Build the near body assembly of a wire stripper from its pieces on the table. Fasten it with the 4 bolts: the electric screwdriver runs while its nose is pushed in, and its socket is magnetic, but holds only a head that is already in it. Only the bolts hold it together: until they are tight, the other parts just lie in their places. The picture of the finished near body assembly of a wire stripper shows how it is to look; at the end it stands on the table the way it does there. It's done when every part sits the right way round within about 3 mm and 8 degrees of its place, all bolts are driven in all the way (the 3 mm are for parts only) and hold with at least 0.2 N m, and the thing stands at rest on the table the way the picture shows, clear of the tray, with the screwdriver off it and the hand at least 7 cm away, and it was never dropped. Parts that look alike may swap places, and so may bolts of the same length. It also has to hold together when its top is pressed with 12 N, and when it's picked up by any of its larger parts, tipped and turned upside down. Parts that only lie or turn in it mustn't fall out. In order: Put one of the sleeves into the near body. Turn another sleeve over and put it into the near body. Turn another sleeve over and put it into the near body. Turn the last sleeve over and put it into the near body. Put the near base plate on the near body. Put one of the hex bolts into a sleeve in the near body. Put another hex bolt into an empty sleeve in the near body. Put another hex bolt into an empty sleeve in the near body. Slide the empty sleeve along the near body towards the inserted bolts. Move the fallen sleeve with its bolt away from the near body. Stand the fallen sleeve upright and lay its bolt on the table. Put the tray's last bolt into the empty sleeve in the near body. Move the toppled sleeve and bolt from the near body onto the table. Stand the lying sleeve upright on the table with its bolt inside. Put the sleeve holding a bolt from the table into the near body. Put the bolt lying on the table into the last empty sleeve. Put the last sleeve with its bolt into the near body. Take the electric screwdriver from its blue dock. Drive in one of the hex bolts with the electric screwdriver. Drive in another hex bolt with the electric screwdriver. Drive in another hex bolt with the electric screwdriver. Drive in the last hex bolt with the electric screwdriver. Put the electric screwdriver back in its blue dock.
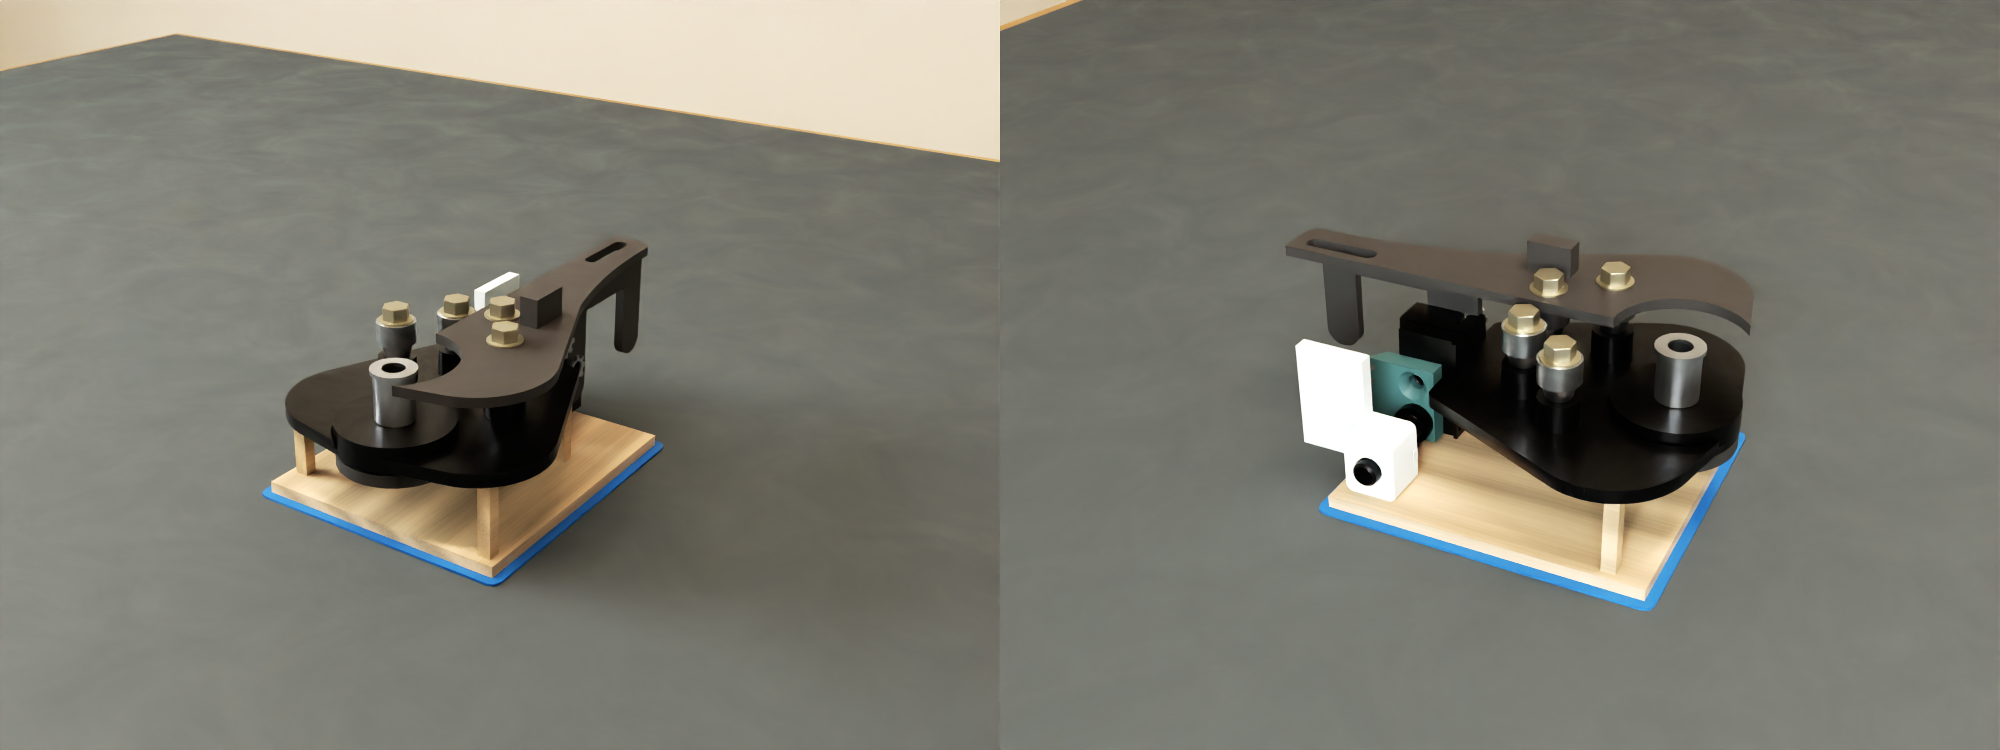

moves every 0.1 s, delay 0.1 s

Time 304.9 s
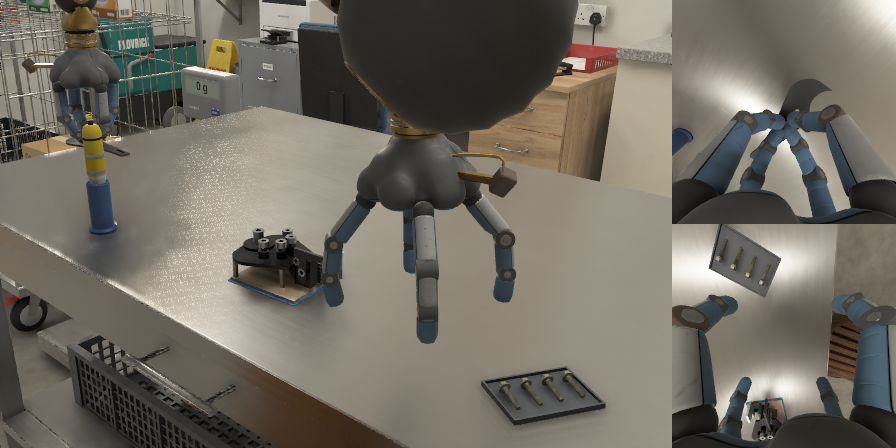C522 R526596432505599490400506503165t500407679i593500679m500592679r408500679e514510336 L379594604500600501429499571013t500520677i513501677m500488678r490501678e299489546

R507501498496505497500t500506500i489500500m500489500r512500500 L522462471499499500500
R507501498496505498500t500506499i489500500m500488500r512500500 L523463470499499500500e500487506
R507502498497505498500t500506500i489500500m500490500r505500500 L525462470499499500500
R508502497497505497500t500507500i489500500r507500500 L526460470499499500500
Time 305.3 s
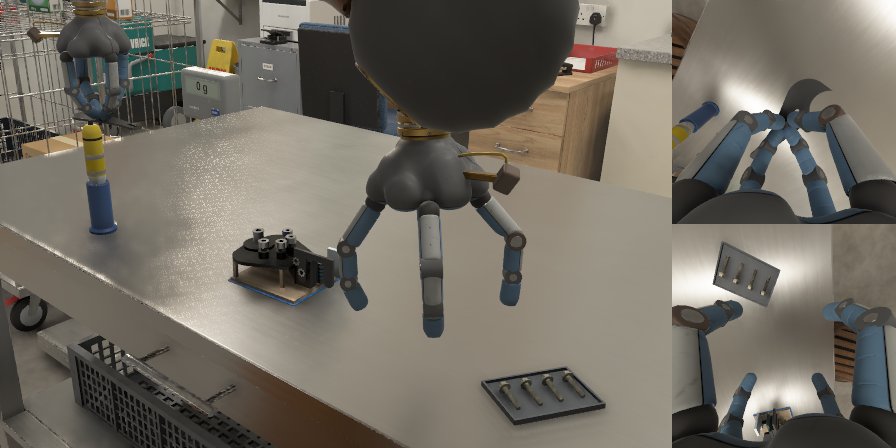C522 R529596432508598484401509510143t500415679i579500679m500578679r422500679e515511339 L389578591500600501428499569013t500520677i512501677m500488678r490501678e297483547

R508502498497504497500t500508500i490500500m500495500r505500500 L527460469499498500500
R508502498496504498500t500509500i488500500m500492500r509500500 L528463469e514488511
R507502498496505498500t500509500i490500500m500488500r512500500 L530469466499499500500
R507502498497505497500t500509500m500488500r512500500 L531477462499499500500
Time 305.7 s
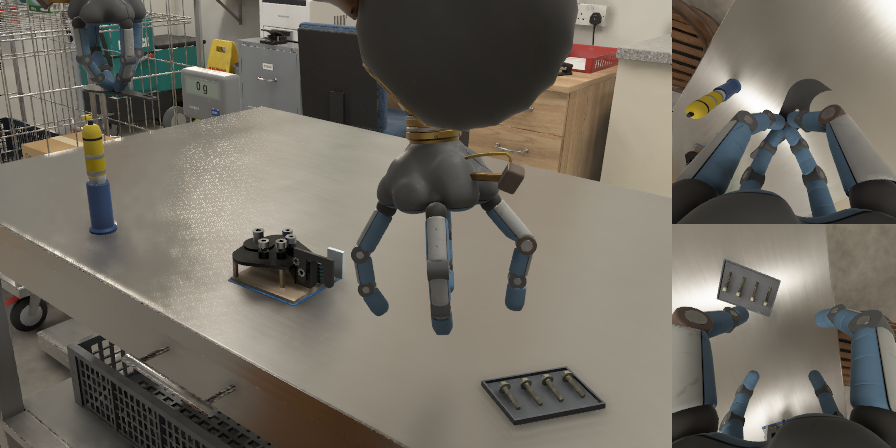C522 R533597431510597479402513517124t500425679i566500679m500569679r430500679e516512343 L402563578500600501426499568013t500520677i512501677m500488678r490501678e302479551

R507501498497504497500t500510500i495500500m500488500r512500500 L531486459
R507501498497504498500t500511500i492500500m500488500r512500500 L531494457500499500500e528506508
R507502499496505498500t500512500i488500500m500489500r511500500 L533498458
R506503499496505498500t500512500i488500500m500493500r512500500 L534498460499499500500
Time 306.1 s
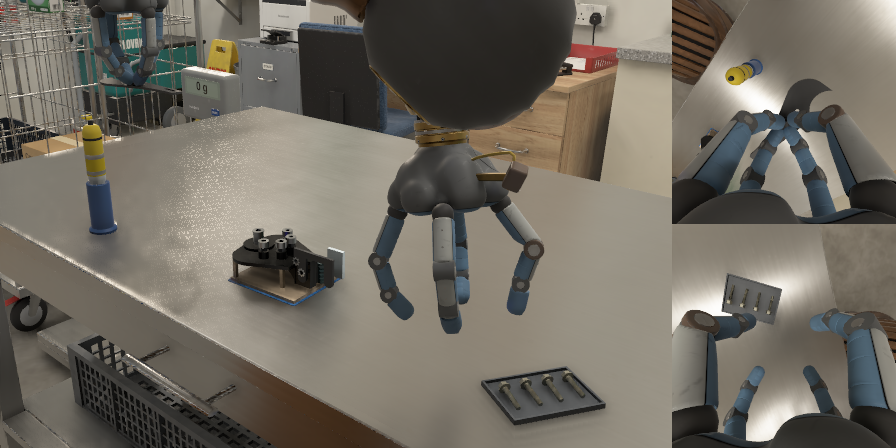C522 R536598430511596473404518523097t500439679i558500679m500555679r444500679e517513347 L416559561499600502425498567013t500520677i512501676m500488678r490501678e312481555

R507503499497505497500t500513500i487500500m500495500r506500500 L533498461499499500500
R508503498497505497500t500513500i487500500m500492500r507500500 L532500460500499500500e538509504
R507502498496504498500t500513500i493500500m500488500r505500500 L533503458500499500500
R507502499496504498500t500513500i493500500m500488500r509500500 L534508456500499500500
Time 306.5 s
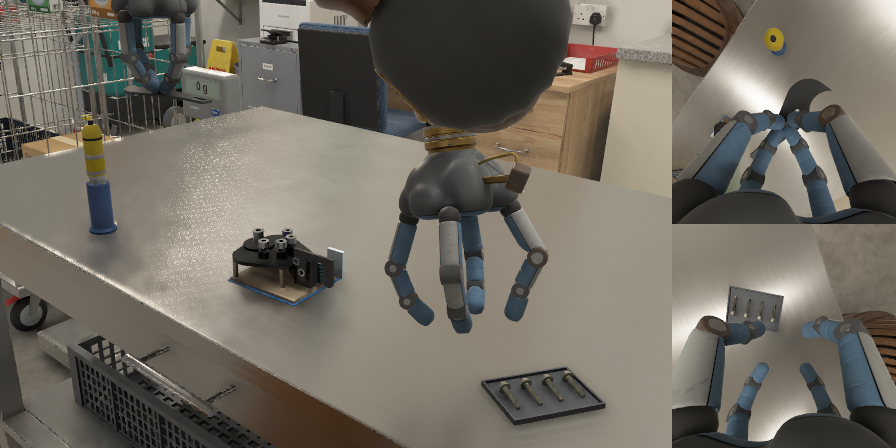C522 R540600430512594467407522529072t500455679i543500679m500546679r453500679e518513351 L431560543499600501424498565013t500520677i512501676m500488678r490501678e329486556

R507502499497505497500t500511500i494500500m500488500r512500500 L535512457500499499500t499494497
R506501498497505497500i490500500m500487500r512500500 L534515458500499499500t499494497e544515493
R505502498497504497500t500506500i487500500m500489500r513500500 L532517459500498499500t499494497
R504503499497504497500t500509500i487500500r513500500 L530518460t499494497
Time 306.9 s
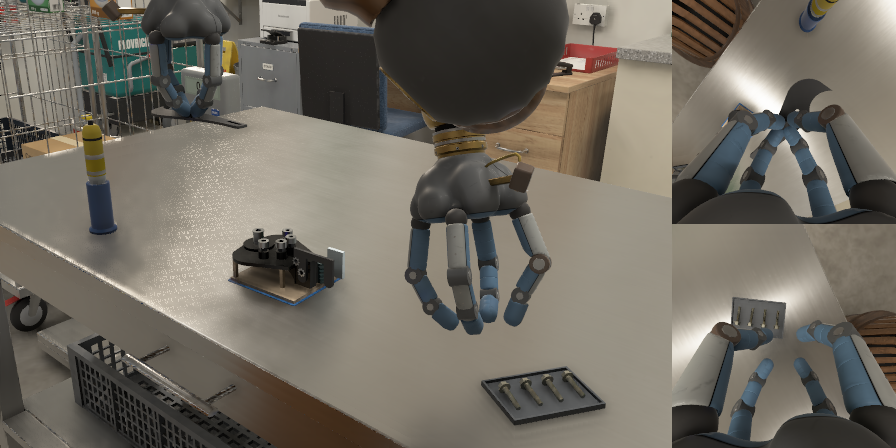C522 R543601429513591461410528534046t500466679i534500680m500532679r466500679e519513355 L447567525499600501423498563013t500520677i512501676m500488678r490501678e348493554

R504503499496505498500t500513499i486500499m500491499r513500499 L529518460500499500500t499494497
R504503499496505498500t500513499i488500499m500488499r513500499 L529518461500499500500t499494497e542513486
R504504499497504498500t500505497i491500496m500490496r508500496 L530519462500499499500t499494497
R503505499498503498500t500511494i481500490m500480490r518500490 L531519463500499499500t499494497
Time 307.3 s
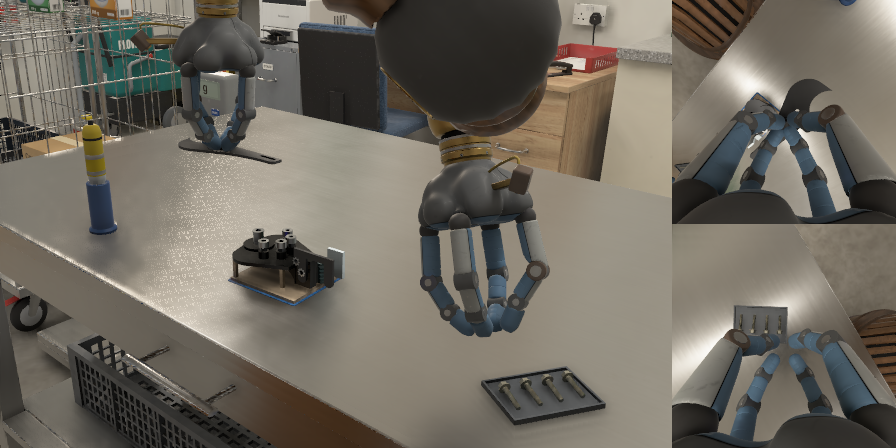C522 R545603429513589456414532539020t500480678i520500678m500520678r480500678e519515360 L461576509498600501422498562013t500520677i512501676m500488678r490501678e366500547

R502508500t500519489i471500482m500471482r528500482 L531519463500499499500t499494497
R502512500t500520489i472500482m500472482r528500482 L530519464t499494497e539510478
R501512500m500478485r521501486 L529519466500499499500t499494497
R500509499i479501485 L525519471t499494497
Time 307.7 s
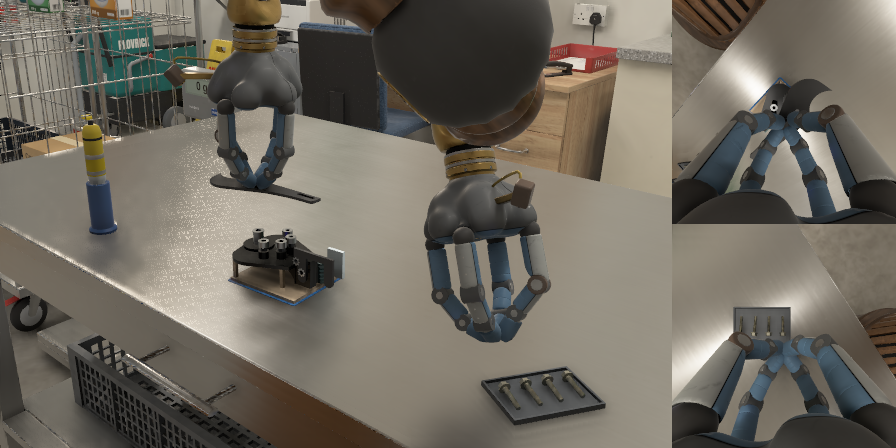C522 R547608429513588455414533540002t500488674i509499673m500510673r491499672e518516362 L475585493498600501421497561013t500520677i512501676m500488678r490501678e384505538

L516521479500499498500t499494497
L508522488t499494497
L502520495t499494497
L499515499t499494497m499514491
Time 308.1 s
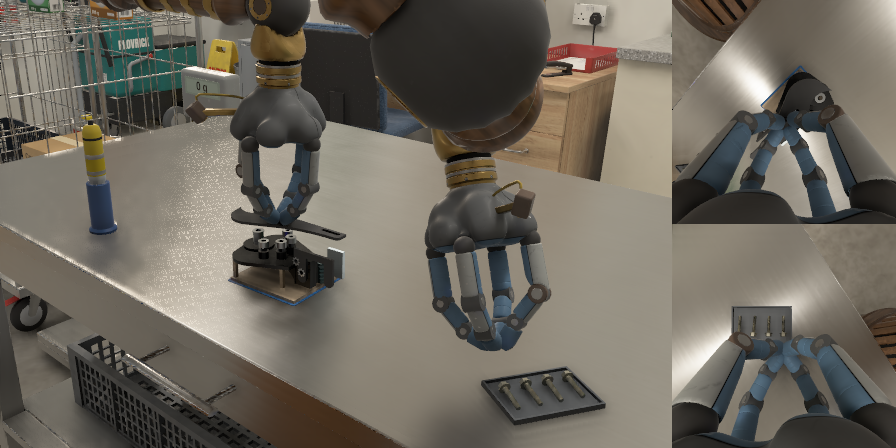C522 R547609429513588455414533540002t500488674i509499673m500510673r491499672e518516362 L481595486498600501420498560013t500520677i512501676m500488678r490501678e389510531

R499499500 L499507501t499494497e503500498
Lt499494497
Lt499494497m500514492
Lt499494497
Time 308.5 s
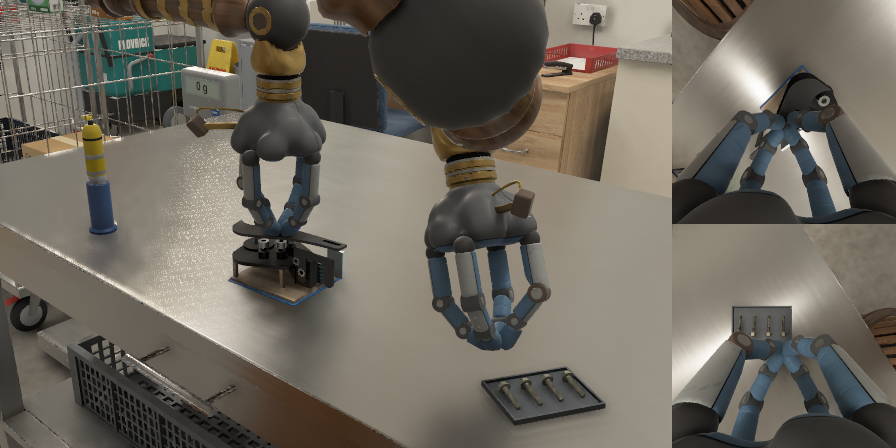C522 R547609429513588455414533540002t500488674i509499673m500510673r491499672e518516362 L481597487499600501420498560013t500520677i512501676m501488678r490501678e389510531

Lt499494497
Lt499494497
L499499500t499494497
Lt499494497m499514492
Lt499494497
Lt499494497
Lt499494497
L498500500t499494497
L497503501500500501500t499494497
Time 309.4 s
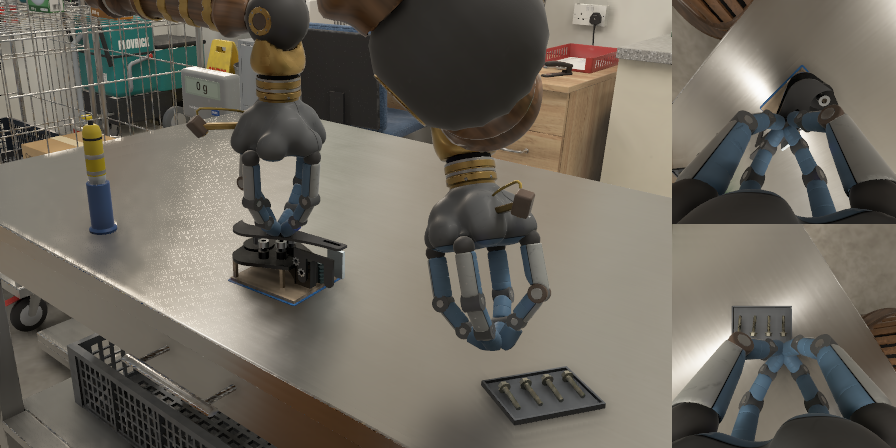C522 R547609429513588455414533540002t500488674i509499673m500510673r491499672e518516362 L481597487499600501420499560013t500520677i512501676m500488678r490501678e389510531

L497506502t499494497
L497507502t499494497
L497505501500501500500t499494497
L498502501t499494497
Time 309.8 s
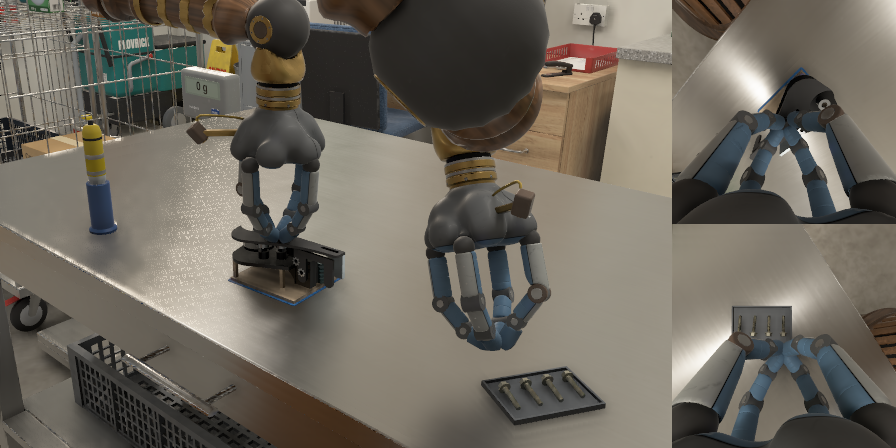C522 R547609429513588455414533540002t500488674i509499673m500510673r491499672e518516362 L480600487498600501420498560013t500520677i512501676m500488678r490501678e388511530

Lt499494497
Lt499494497
Lt499494497
Lt499494497
Lt499494497
Lt499494497
Lt499494497
L499499499t499494497
L499499498t499494497
Lt499494497i491499495
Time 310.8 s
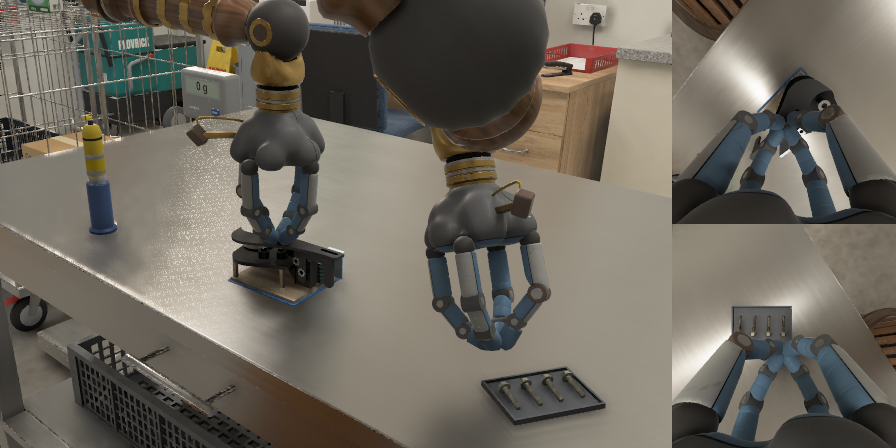C522 R547609429513588455414533540002t500488674i509499673m500510673r491499672e518516362 L480601487498600501421498561013t500520677i512501676m500488678r490501678e389511530

L498499499t499494497
L498499500t499494497
Lt499494497
Lt499494497
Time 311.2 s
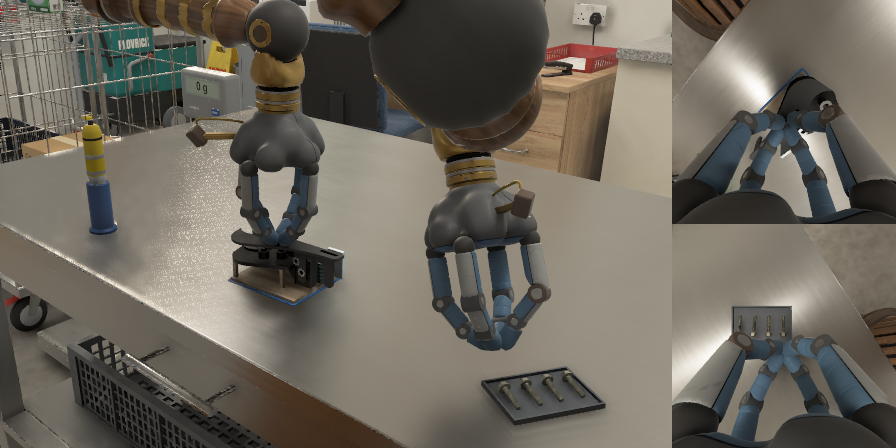C522 R547609429513588455414533540002t500488674i509499673m500510673r491499672e518516362 L480601487498600501421498561013t500520677i512501676m500488678r490501678e389511530

Lt499494497
Lt499494497
Lt499494497
L499498500t499494497
Lt499494497
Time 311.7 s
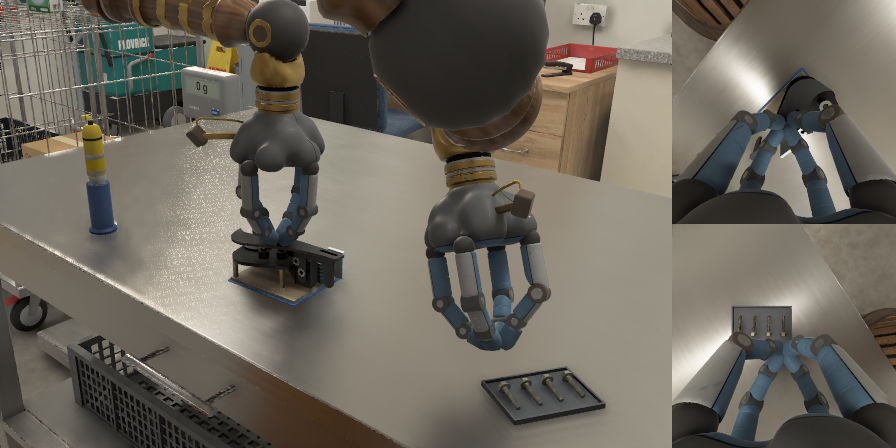C522 R547609429513588455414533540002t500488674i509499673m500510673r491499672e518516362 L480601487498600501421498561013t500520677i512501676m500488678r490501678e389511530

L499499500t499494497
Lt499494497
Lt499494497
Lt499494497m500514492
Lt499494497
Lt499494497
Lt499494497
Lt499494497
Lt499494497
Lt499494497
Lt499494497
Lt499494497
L499499500t499494497
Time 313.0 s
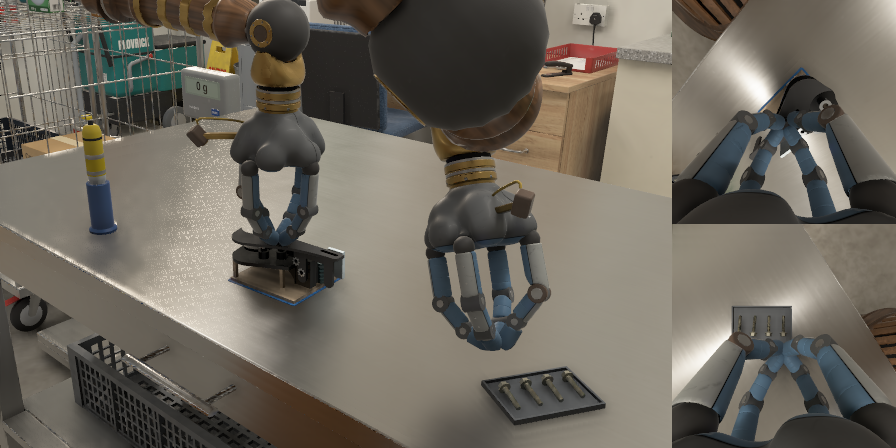C522 R547609429513588455414533540002t500488674i509499673m500510673r491499672e518516362 L480601487498600501421498561013t500520677i512501676m501488678r490501678e389511530

Lt499494497
Lt499494497
Lt499494497
Lt499494497m499513492
Lt499497499i496499498m500506497r506499497
Lt500501500i501500500m501500500r499500500
Lm500499500
Lt500502500i502500500m500498500r498500500
Lt500502500i502500500m500498500r498500500
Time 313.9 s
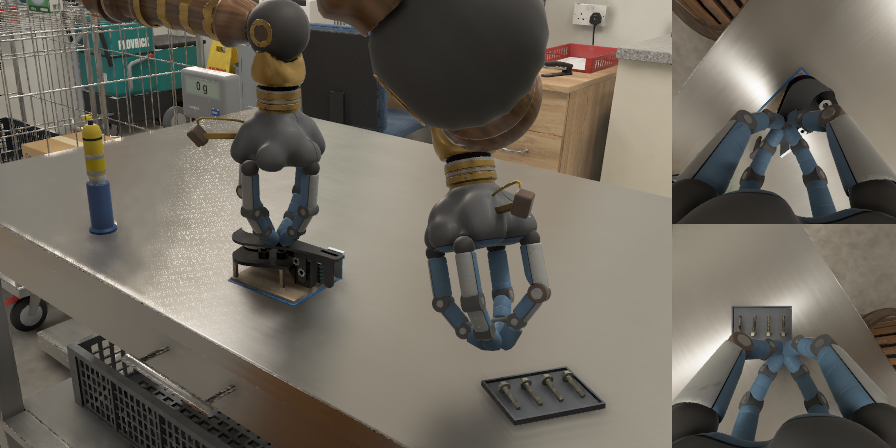C522 R547609429513588455414533540002t500488674i509499673m500510673r491499672e518516362 L480601487498600501421498561017t500522678i515501677m501486678r488501678e389511530

Lt500503500i503500500m500497500r497500500
L498500500i503500500m500496500r497500500
Lt500500499
Lt500498500i504500500m500495500r496500500
L499499500
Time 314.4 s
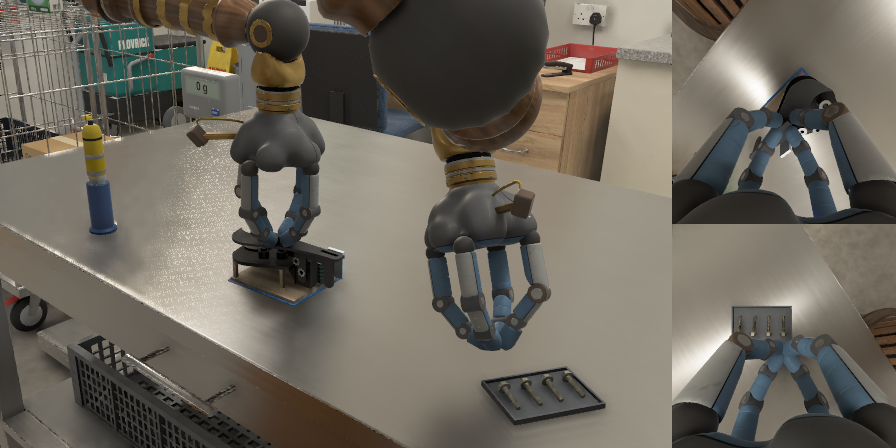C522 R547609429513588455414533540002t500488674i509499673m500510673r491499672e518516362 L480601487498600501421498561022t500524677i517501677m501483678r486501678e389511530

Lm500496500
Lt500499500i502500500m500498500
Lt500501501i503499502m499496501r494499501
Lr494499501
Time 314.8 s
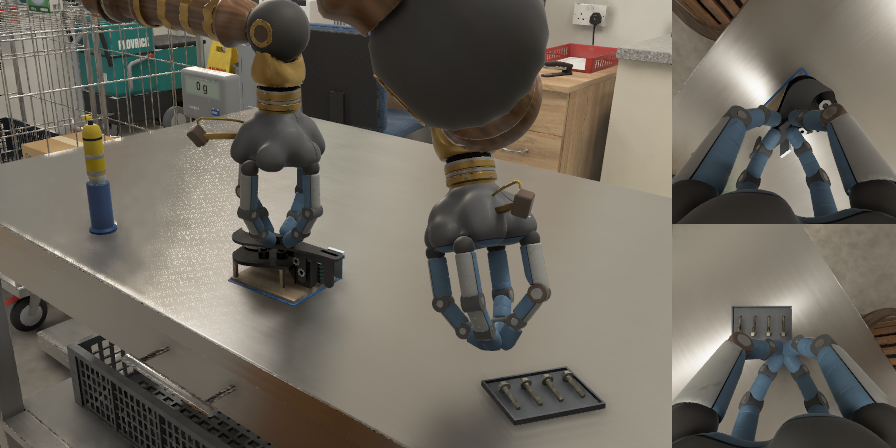C522 R547609429513588455414533540002t500488674i509499673m500510673r491499672e518516362 L480601487498600501421498561024t500522677i521501677m501479678r482501678e389511530

L498497500i502500501
L498495500i501500500r496500501
L499490500i501500500r498500500
L498486501t500501500
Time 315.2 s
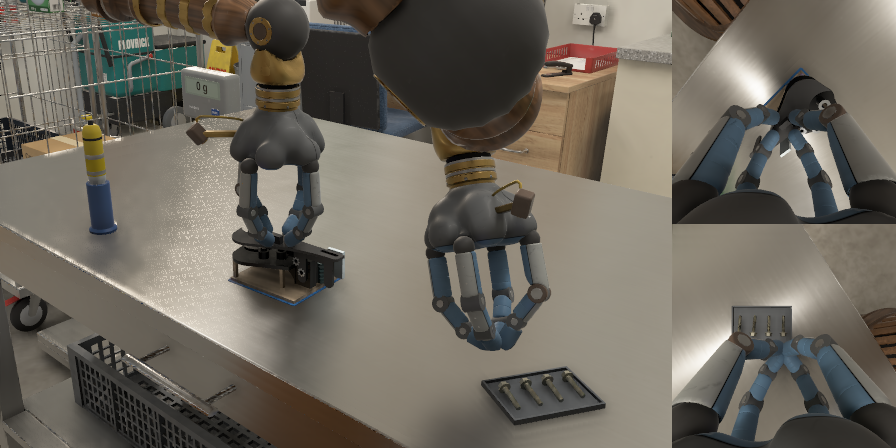C522 R547609429513588455414533540002t500488674i509499673m500510673r491499672e518516362 L480599487498600501421498561028t500524678i523500678m500476678r476500679e388510530

L498484501i501500500
L498483499
L499487499
hold
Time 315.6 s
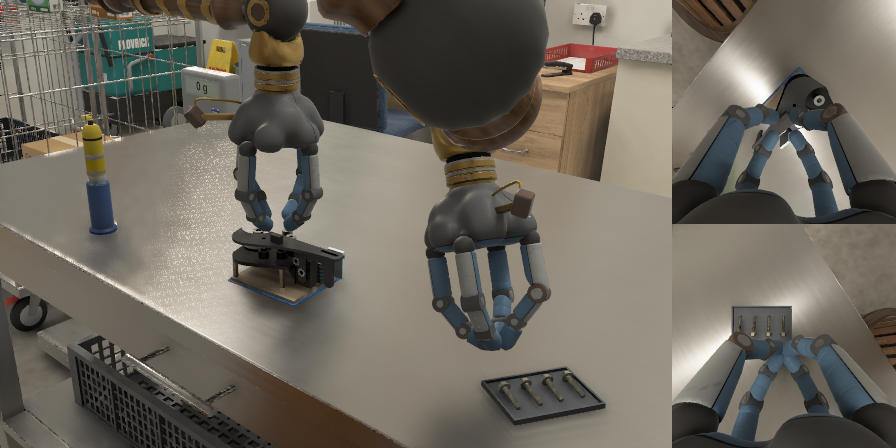C522 R547609429513588455414533540002t500488674i509499673m500510673r491499672e518516362 L480593487498600501421498561029t500524678i524500678m500476679r476500679e388509532

hold
hold
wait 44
R499499499
R500502494496500499500t500509495i486501491m500485491r514501492
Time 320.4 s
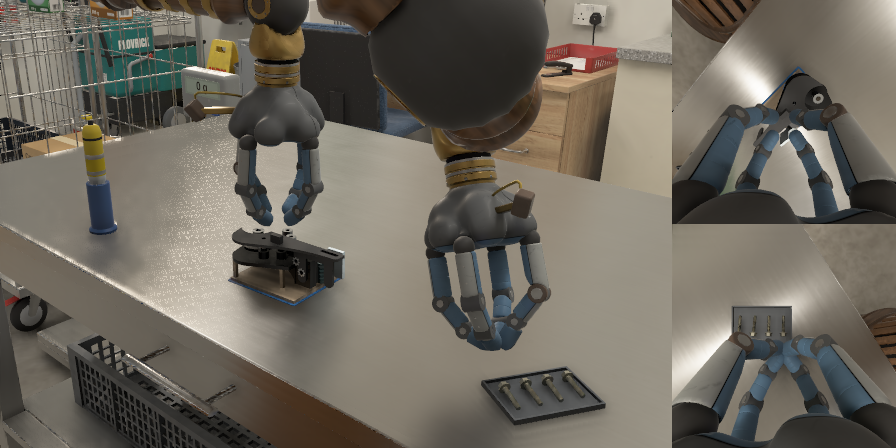C522 R547609428513588455414533540002t500488674i509499673m500510673r491499672e518516362 L480592487498600501421498561029t500524678i524500678m500476679r476500679e388508532

R502505489493500498500t500498501i500501500m499500500r499501501
R503507487492500497500t500487504i516501505m500515505r484501505
R504506487491500497500t500486504i518501505m500517505r482501505
R502504492
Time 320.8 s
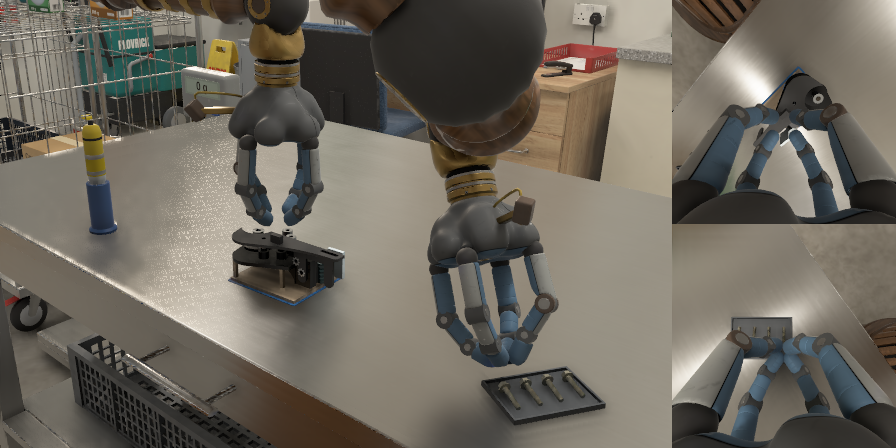C522 R549612423516582445416541535023t500477678i520500676m500520677r480500676e519516366 L480592487498600501421498561029t500524678i524500678m500476679r476500679e388508532

R499501497498500499500
R498501499r498500501
R498502500
R499503500
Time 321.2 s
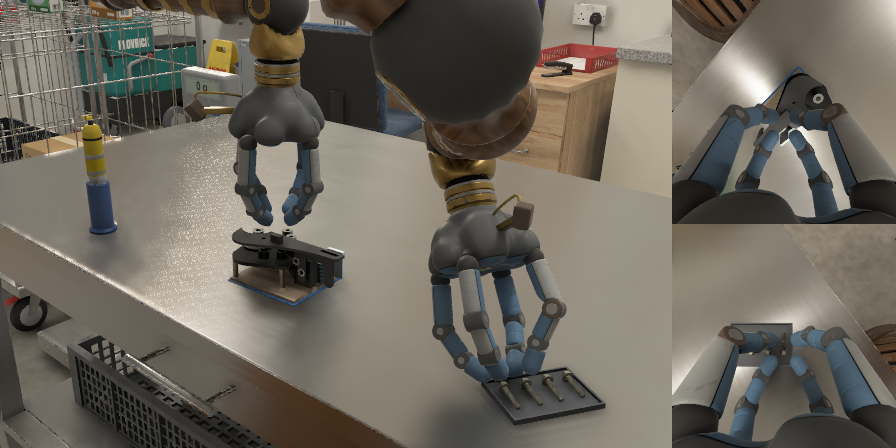C522 R549613422517581443416542535035t500473679i527500678m500527678r473500678e518517367 L480592487498600501421498561029t500524678i524500678m500476679r476500679e388508532

R499503500
R499501498
R499499496
R500499495
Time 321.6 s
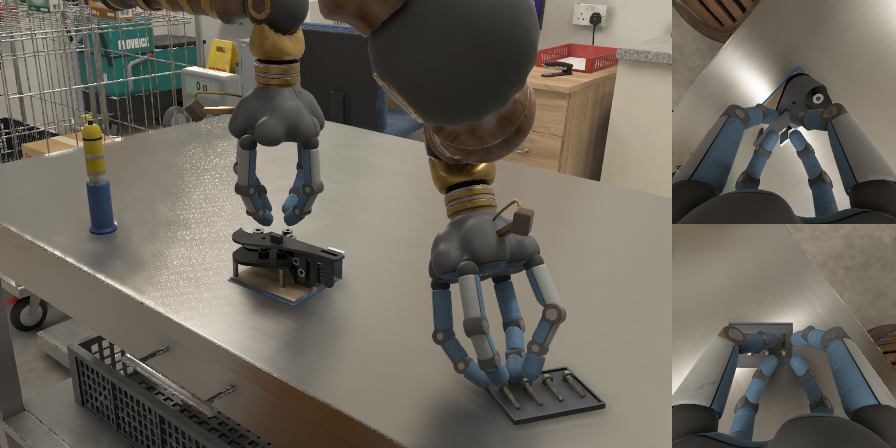C522 R549614421517581443416542535035t500473679i527500678m500527679r473500679e518517367 L480592487498600501421498561029t500524678i524500678m500476679r476500679e388508532

R500499494
R500499494
R500499495
R500499495
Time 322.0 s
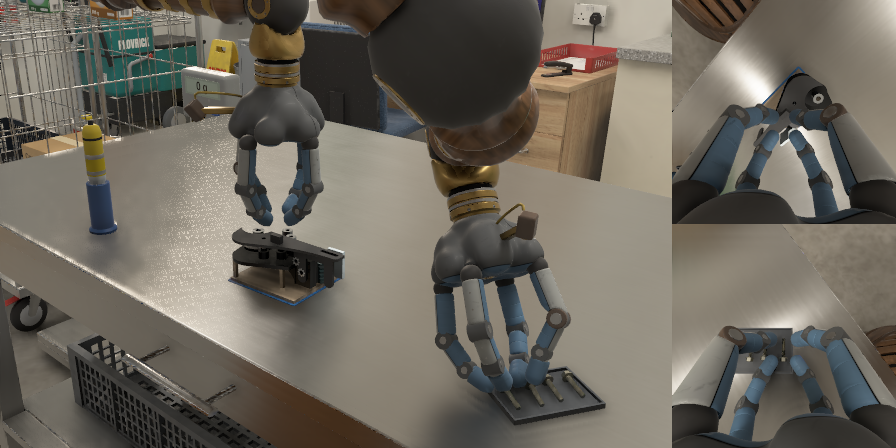C522 R550615419517581443416542535035t500473679i527500678m500527679r473500679e518517365 L480592487498600501421498561029t500524678i524500678m500476679r476500679e388508532

R501498495
R503498497500503500500
R504498499500507500500
R504499501500509500500
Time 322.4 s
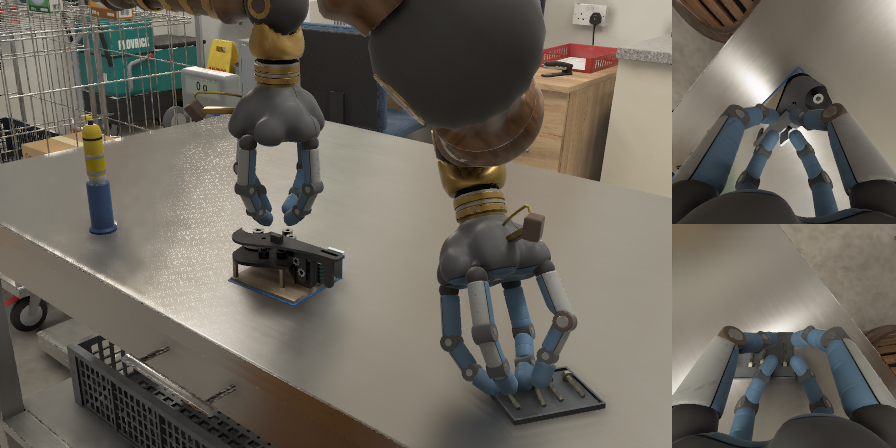C522 R551614418514581442418542539035t500473679i527500678m500527679r473500679e518517365 L480592487498600501421498561029t500524678i524500678m500476679r476500679e388508532

R504499502500509500500
R502500501500509500500
R501500499500509499500
hold
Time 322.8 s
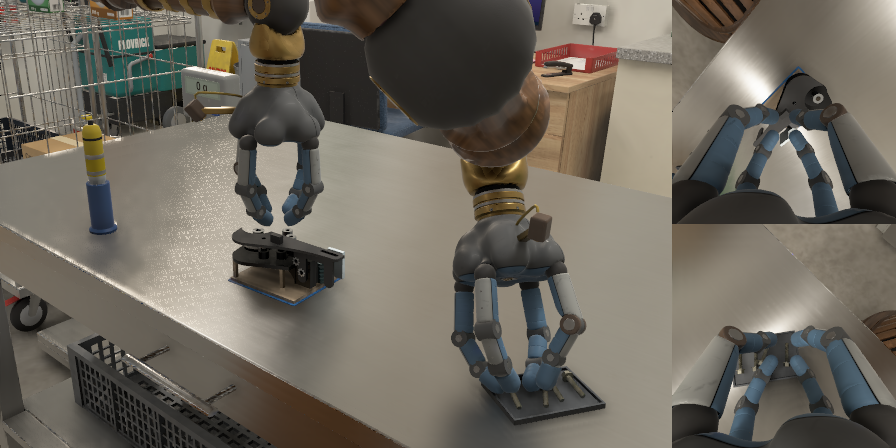C522 R553615418506581441424542550035t500473679i527500678m500527678r473500679e517518368 L480592487498600501421498561029t500524678i524500678m500476679r476500679e388508532

R497498500500502500500
R497493500
R497489501
R498493506497499500500
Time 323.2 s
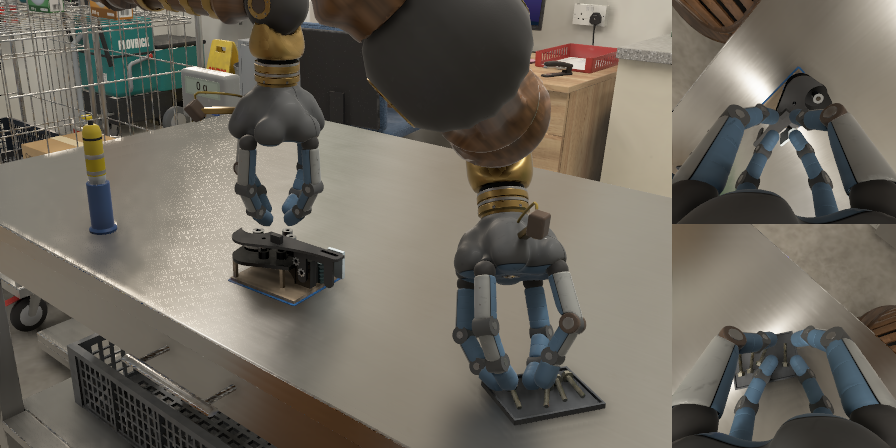C522 R552612418505581441425542551035t500473679i527500678m500527678r473500679e517517367 L480592487498600501421498561029t500524678i524500678m500476679r476500679e388508532

R498499512493500499500t500497500i502500500m500503500r497500500
R497494513494500499500t500492500i508500500m500508500r491500500
R497484512t500498500i502500500m500502500r497500500e508492514
R499478510t500495500i506500500m500506500r494500500e515484508
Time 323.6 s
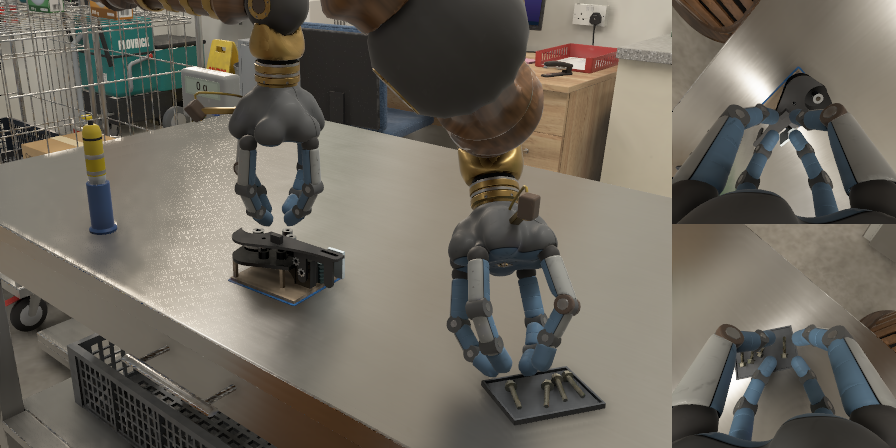C522 R551609423506576436425546548045t500467679i532500678m500532678r468500678e520516375 L480592488498600501421498561029t500524678i524500678m500476679r476500679e388508532

R499478511m500503500e518480510
R499478511t500491500i509500500m500509500r492500500e517479512 Le503497501
R498480510t500488500i513500500m500512500r488500500e515480511
R498487506t500484500i516500500m500516500r484500500
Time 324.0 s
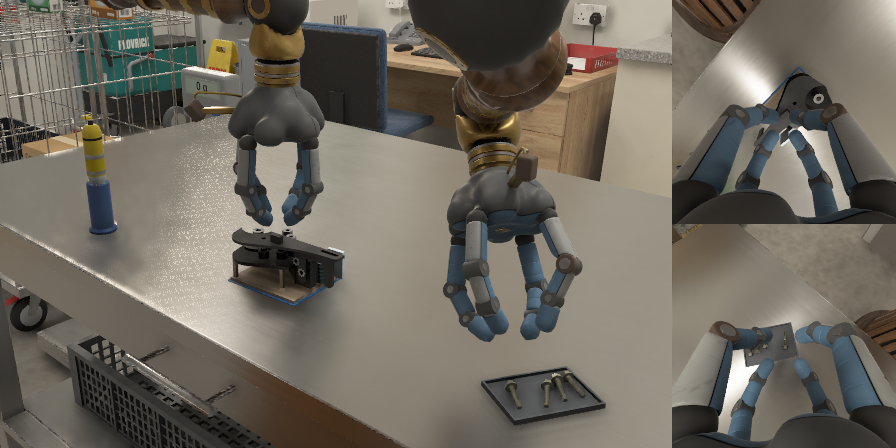C522 R551600428506576436425546548060t500460679i539500678m500539678r461500678e527507378 L480592487498600501421498561029t500524678i524500678m500476679r476500679e389508533

Rt500483500i518500500m500518500r482500500
Rt500482500i518500501m500519501r481500501
Rt500486500i515500500m500515500r485500500
hold
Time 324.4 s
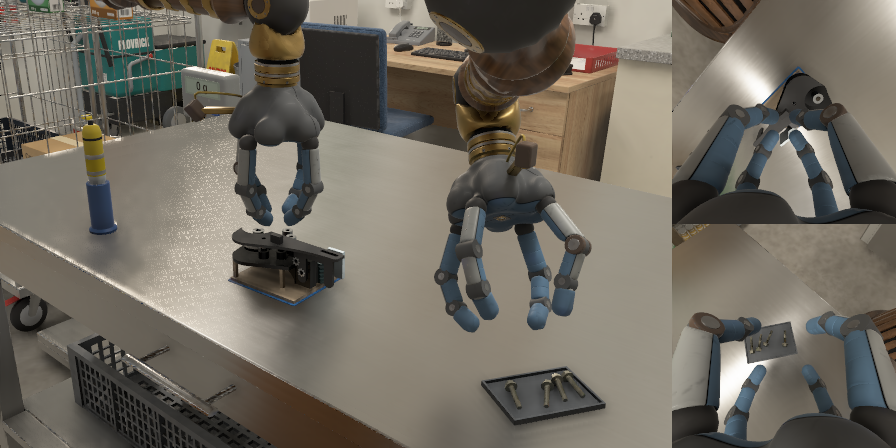C522 R551599428506576436425546548102t500438679i560500679m500560679r440500679e527506378 L480592487498600501421498561029t500524678i524500678m500476679r476500679e389508533

Ri505500500
Rm500502500r498500500
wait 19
R499499499501500500500t500504500i496500500m500496500r504500500
R499502495503500500500t500510500i491500500m500491500r509500500e503496494
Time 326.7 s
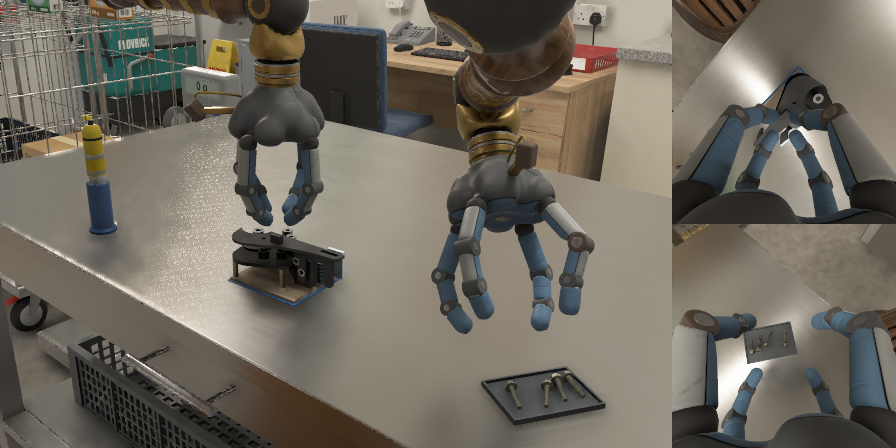C522 R551599428505577436425546548109t500435679i565500679m500564679r436500679e527506378 L480592487498600501421498561029t500524678i524500678m500476679r476500679e389508533

R499504490506501500500t500512500i488500500m500488500r512500500
R500505488507501501500t500512500i488500500m500488500r512500500e501498480
R499506488507501501500t500512500i488500500m500488500r512500500
R499505488507501500500t500512500i488500500m500488500r512500500
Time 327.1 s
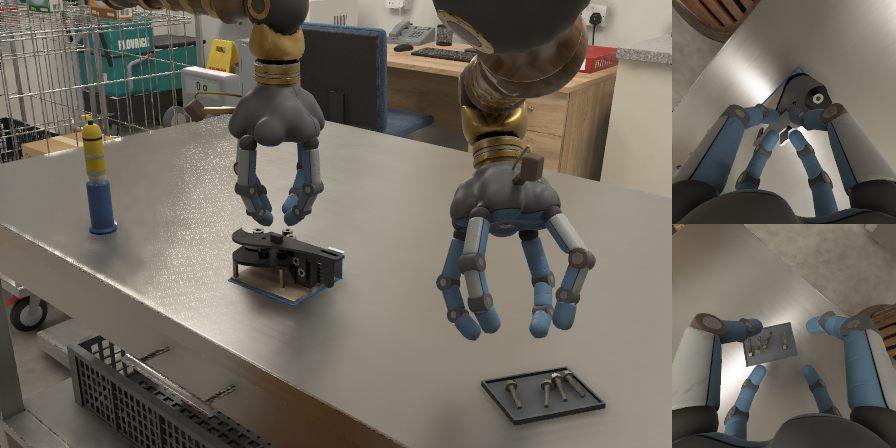C522 R552602425504582442425541552083t500449679i552500679m500552679r448500679e528505369 L480592487498600501421498561029t500524678i524500678m500476679r476500679e389508533

R499505488507501500500t500512500i488500500m500488500r512500500
R499505489507501501500t500512500i488500500m500488500r512500500
R499506491506500501500t500512500i488500500m500488500r512500500
R498509495503500500500t500512500i487500500m500488500r512500500
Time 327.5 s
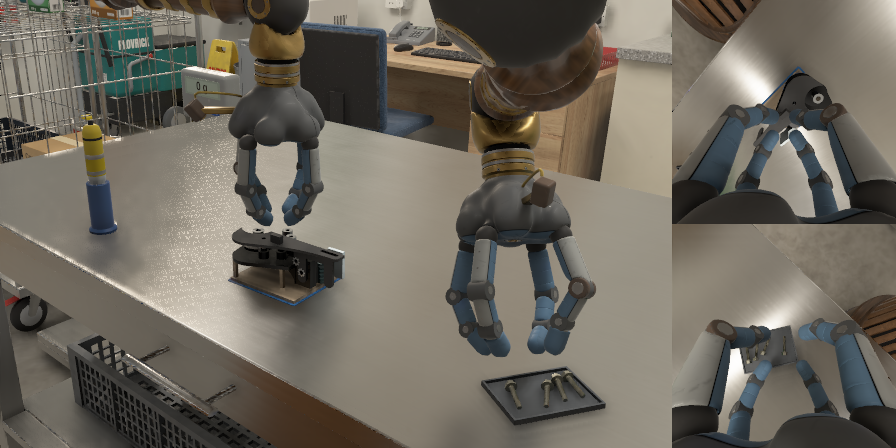C522 R552605420503587451426534557054t500464679i538500679m500538679r462500679e525506359 L480592487498600501421498561029t500524678i524500678m500476679r476500679e389508533

R498512498t500512500i487500500m500488500r512500500
R498513500t500512500i487500500m500487500r513500500
R499511500t500506500i489500500m500488500r512500500
R499506499t500505499i493500499m500494499r506500499
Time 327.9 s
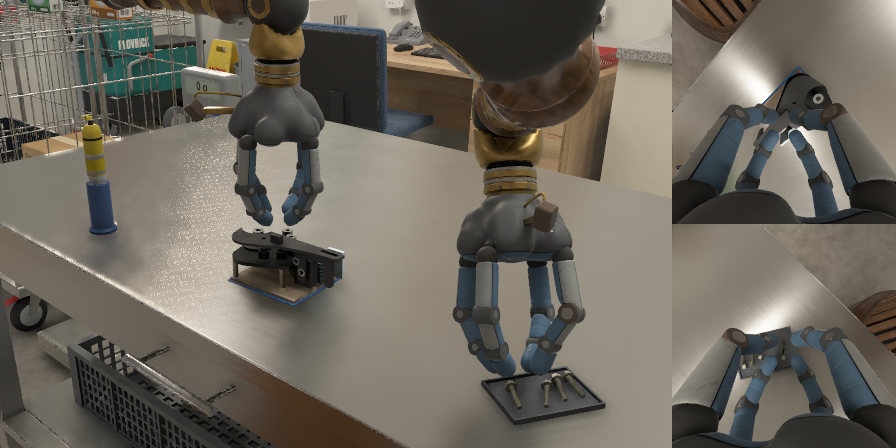C522 R551611419502588452426533558025t500479679i524500680m500524680r476500680e524509360 L480592487498600501421498561029t500524678i524500678m500476679r476500679e389508533

Rt500503499i496500498m500497498r503500498
Rt500507497i492500496m500493496r507500496
Rt500509496i488500494m500488494r512500494
Rt500511494i484500491m500484491r516500491
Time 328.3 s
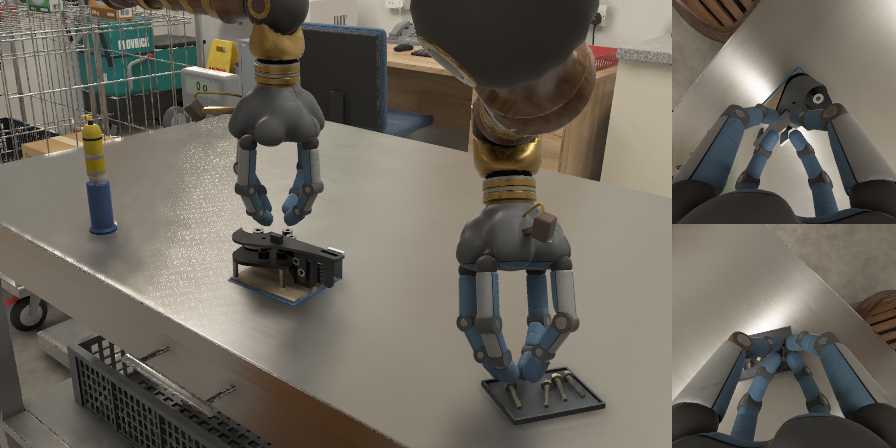C522 R551612419503588452426533558012t500485677i516500677m500516677r483500677e524509359 L480592487498600501421498561029t500524678i524500678m500476679r476500679e389508533

Rt500495502i505500503m500504503r496500503
Rt500494503i507500504r494500504
Rm500506504
hold
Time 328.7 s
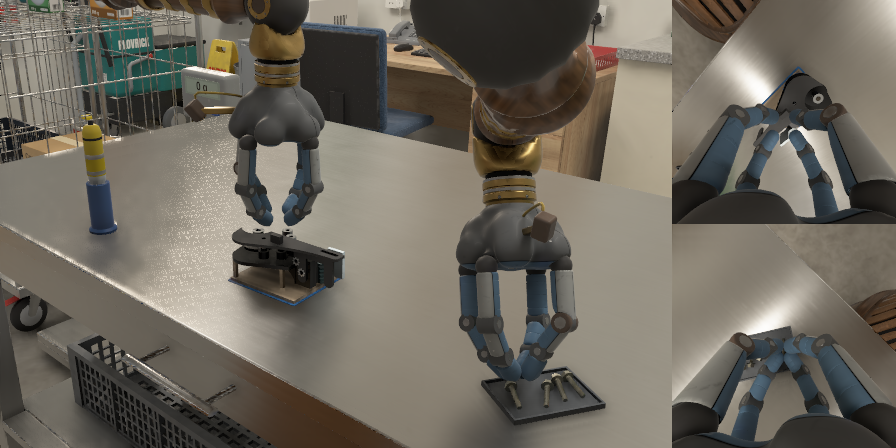C522 R551612419503588452426533558013t500483678i516500678m500516678r484500678e524509359 L480592487498600501421498561029t500524678i524500678m500476679r476500679e389508533

hold
hold
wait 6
R497500500500501495500
R495501501501502489500
